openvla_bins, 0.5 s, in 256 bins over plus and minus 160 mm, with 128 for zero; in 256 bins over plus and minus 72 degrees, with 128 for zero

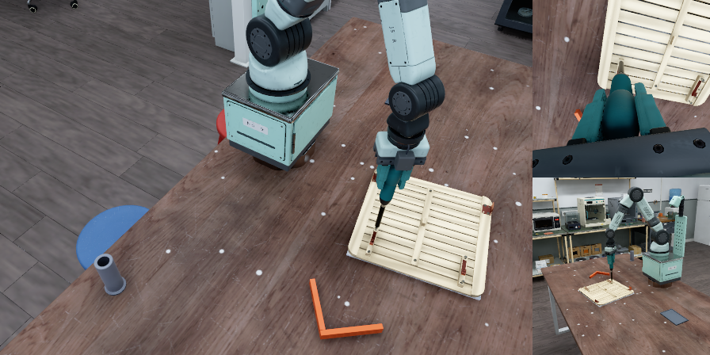R 269 8 951, 0 68 73, 100 0 0, 34. Camera 903, 0 -68 -73

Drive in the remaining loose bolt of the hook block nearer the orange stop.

128 133 133 128 128 128 0
